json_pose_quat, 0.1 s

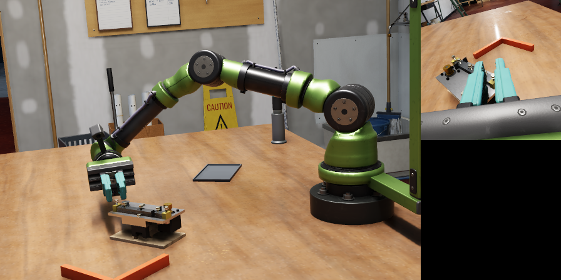R 473 -65 88, 1 99 -14, 100 -1 -3, 16. Camera 561 1185 455, -22 -95 -22, -97 24 -7
{"arm": {"position": [0.473, -0.065, 0.088], "rotation": [0.469, -0.544, -0.523, -0.459], "gripper": 0.016}}

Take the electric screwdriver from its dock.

{"arm": {"position": [0.463, -0.080, 0.103], "rotation": [0.441, -0.539, -0.544, -0.468]}}
